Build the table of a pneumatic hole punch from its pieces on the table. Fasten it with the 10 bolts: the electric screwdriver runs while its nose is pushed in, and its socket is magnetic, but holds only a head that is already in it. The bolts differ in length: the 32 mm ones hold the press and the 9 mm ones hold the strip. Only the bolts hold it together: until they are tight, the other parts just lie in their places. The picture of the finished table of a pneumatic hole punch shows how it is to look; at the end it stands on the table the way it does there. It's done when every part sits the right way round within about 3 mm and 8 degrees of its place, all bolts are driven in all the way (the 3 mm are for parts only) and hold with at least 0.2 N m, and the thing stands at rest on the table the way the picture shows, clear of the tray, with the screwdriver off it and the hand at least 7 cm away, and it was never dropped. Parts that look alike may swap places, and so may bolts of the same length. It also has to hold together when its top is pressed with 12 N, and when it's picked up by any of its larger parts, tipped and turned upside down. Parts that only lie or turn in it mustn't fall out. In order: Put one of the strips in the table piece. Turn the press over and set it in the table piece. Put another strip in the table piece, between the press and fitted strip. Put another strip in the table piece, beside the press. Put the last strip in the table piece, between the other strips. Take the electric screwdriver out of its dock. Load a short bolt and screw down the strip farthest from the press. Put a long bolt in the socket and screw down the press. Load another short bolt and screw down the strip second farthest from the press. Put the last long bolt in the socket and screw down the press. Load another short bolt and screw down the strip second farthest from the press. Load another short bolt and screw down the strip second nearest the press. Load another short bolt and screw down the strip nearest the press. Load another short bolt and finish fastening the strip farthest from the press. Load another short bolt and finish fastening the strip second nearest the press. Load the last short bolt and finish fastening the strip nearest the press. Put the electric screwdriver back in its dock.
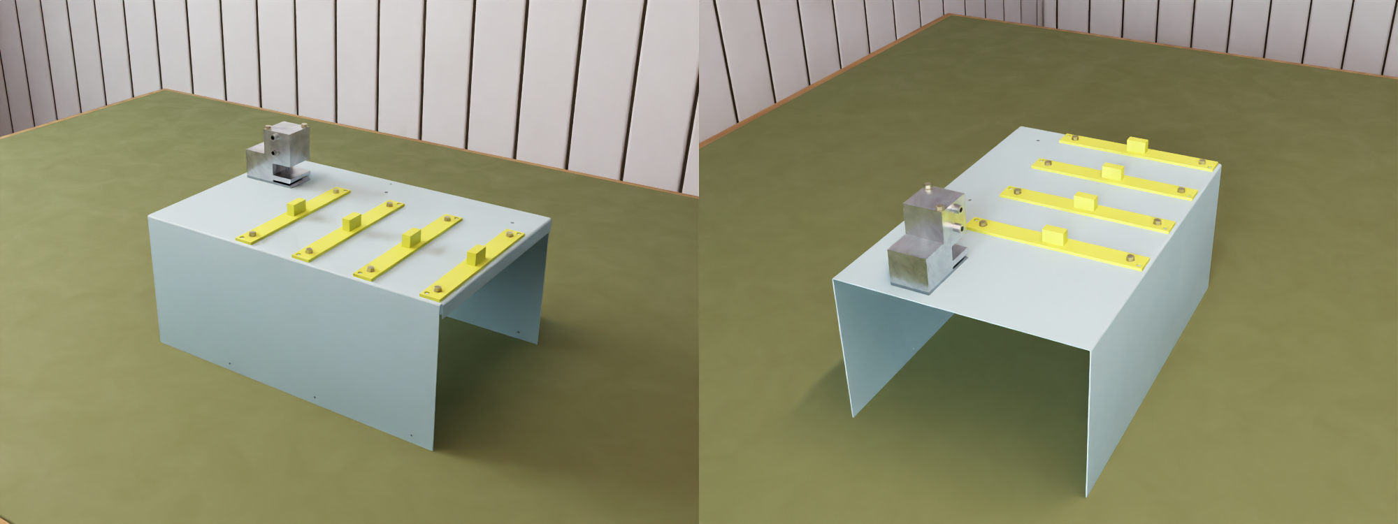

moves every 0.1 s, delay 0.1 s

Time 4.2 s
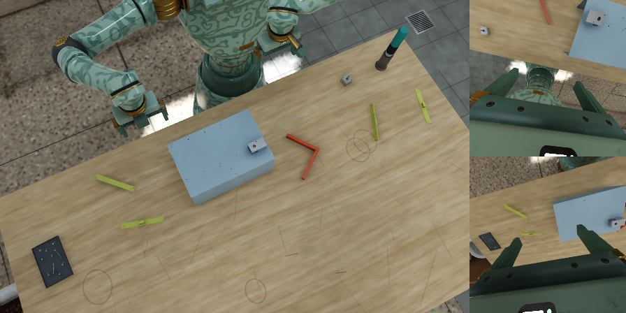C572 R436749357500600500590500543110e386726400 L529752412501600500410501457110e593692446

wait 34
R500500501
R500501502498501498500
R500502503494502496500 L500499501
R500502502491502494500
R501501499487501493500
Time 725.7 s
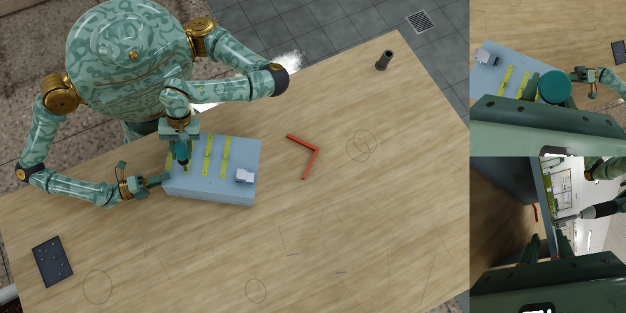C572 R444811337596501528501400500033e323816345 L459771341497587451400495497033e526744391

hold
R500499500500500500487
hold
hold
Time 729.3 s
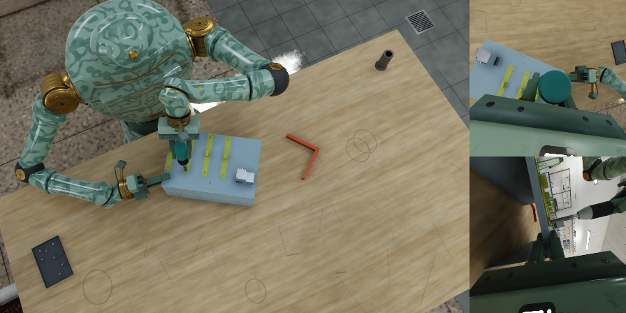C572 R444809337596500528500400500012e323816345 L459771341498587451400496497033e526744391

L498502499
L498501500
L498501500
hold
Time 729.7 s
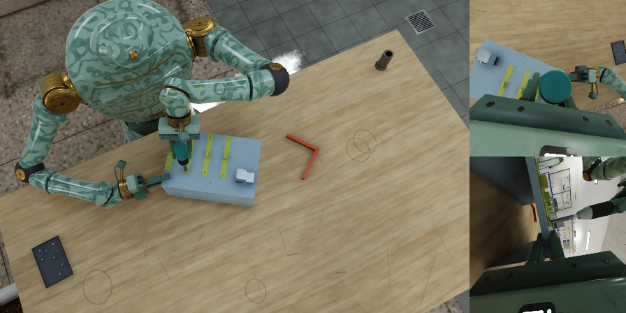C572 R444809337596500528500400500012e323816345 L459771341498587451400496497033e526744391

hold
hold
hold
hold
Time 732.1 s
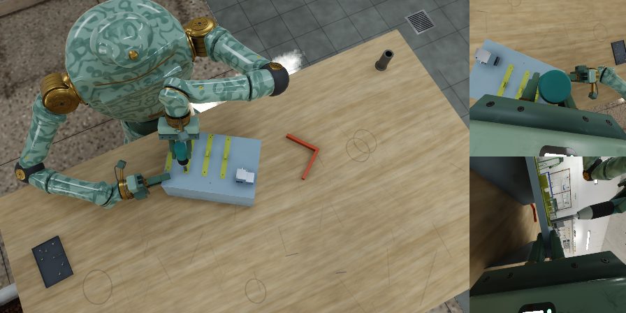C572 R444809337596500528500400500012e323816345 L459771341498587451400496497033e526744391

hold
hold
hold
hold
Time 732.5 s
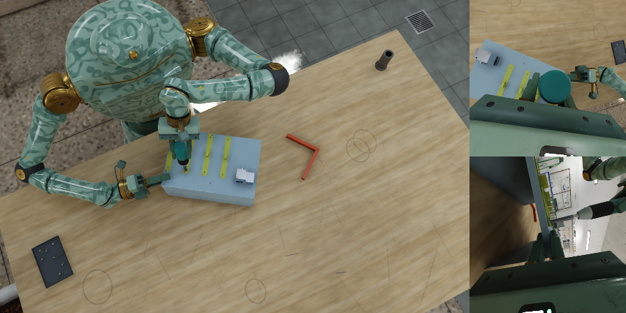C572 R444809337596500528500400500012e323816345 L459771341498587451400496497033e526744391

hold
hold
hold
hold
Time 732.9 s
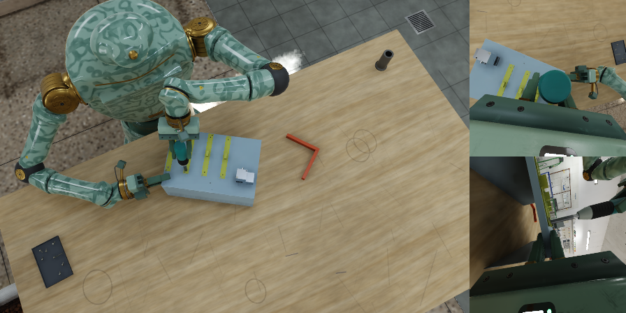C572 R444809337596500528500400500012e323816345 L459771341498587451400496497033e526744391

hold
hold
L498502499
L498501499
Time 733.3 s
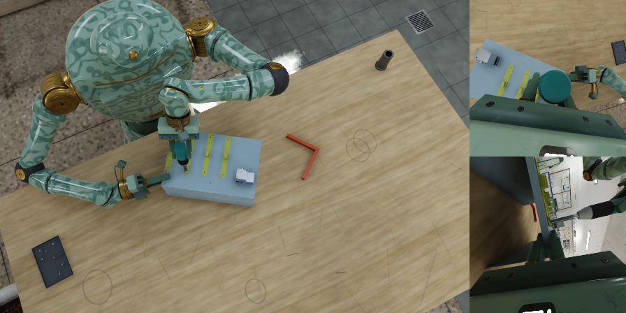C572 R444809337596500528500400500012e323816345 L459771341498587451400496497033e526744391

hold
hold
hold
hold
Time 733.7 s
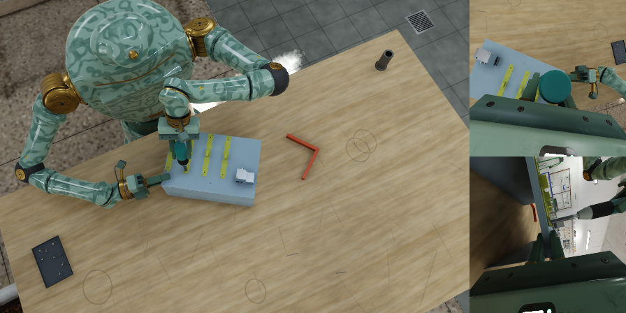C572 R444809337596500528500400500012e323816345 L459771341498587451400496497033e526744391

L498502500
hold
hold
hold
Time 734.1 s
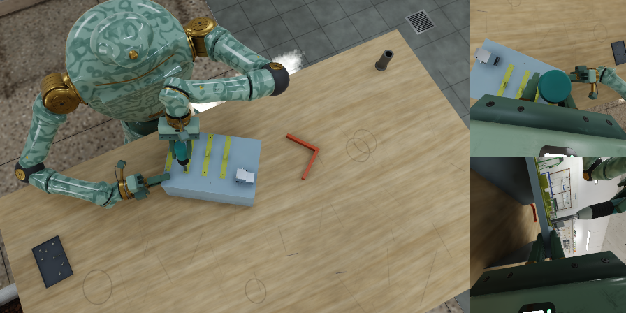C572 R444809337596500528500400500012e323816345 L459771341498587451400496497033e526744391

L499501500
L502501500500501505500
L503501501499500506500
L503501502499500506500
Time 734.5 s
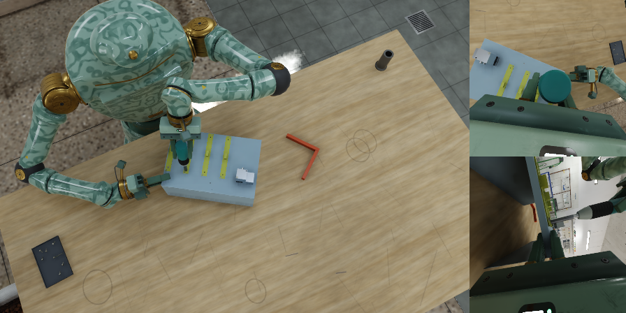C572 R444809337596500528500400500012e323816345 L460771342496587450400493498033e527745392

L503501502499500506500
L503501502499500505500
L502501501500500504500
hold
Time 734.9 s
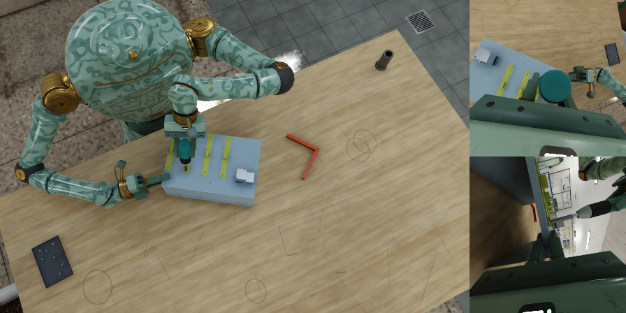C572 R444809337596500528500400500012e323816345 L462771342492585448401489498033e530748394

hold
hold
hold
hold
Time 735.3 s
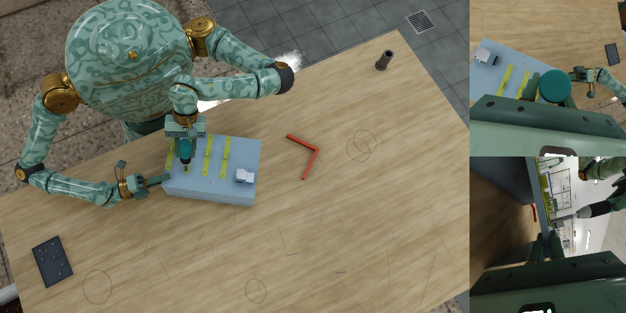C572 R444809337596500528500400500012e323816345 L462771342491585448401489498033e531748394

hold
hold
hold
hold
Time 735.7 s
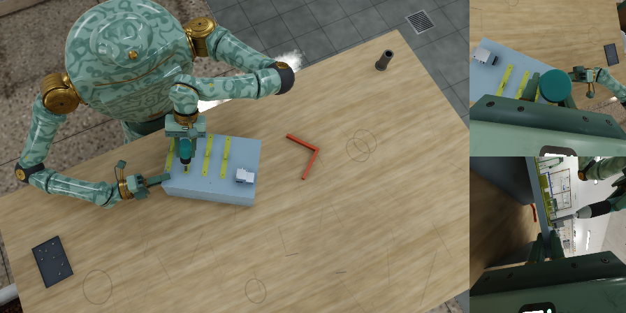C572 R444809337596500528500400500012e323816345 L462771342491585448401488498033e531749394

hold
hold
L501501500501500503500
L503501501500500505500
